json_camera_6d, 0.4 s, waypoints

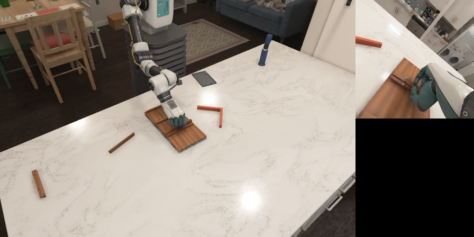R 9 38 1150, 13 83 55, 58 39 -72, 0, tips 18 35 106, 19 56 108, 6 44 66, -10 41 59, -21 41 54. Base. Camera 832, -1 -74 -67
{"arm": {"position": [0.009, 0.038, 1.150], "rotation": [0.806, -0.412, 0.425, 0.577, 0.386, -0.720], "gripper": 0.000, "thumb": [0.018, 0.035, 0.106], "index": [0.019, 0.056, 0.108], "middle": [0.006, 0.044, 0.066], "ring": [-0.010, 0.041, 0.059], "little": [-0.021, 0.041, 0.054]}, "base": [0.000, 0.000, 0.000]}

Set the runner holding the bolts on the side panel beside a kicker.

{"arm": {"position": [0.012, 0.042, 1.151], "rotation": [0.807, -0.417, 0.418, 0.587, 0.486, -0.648], "gripper": 0.000, "thumb": [0.018, 0.039, 0.104], "index": [0.019, 0.053, 0.106], "middle": [0.006, 0.044, 0.067], "ring": [-0.010, 0.041, 0.059], "little": [-0.021, 0.040, 0.055]}, "base": [0.000, 0.000, 0.000]}
